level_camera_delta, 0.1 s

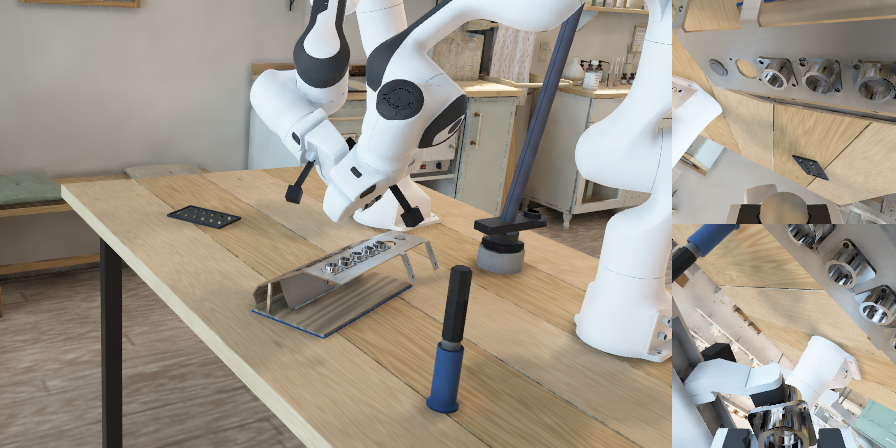R 69 368 1336, 68 53 -51, 12 60 79, 34. L 91 380 1314, -6 74 67, -72 43 -54, 22. Camera 595, 3 31 95, 100 -8 0

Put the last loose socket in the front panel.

R501501499 L500500500500500500478
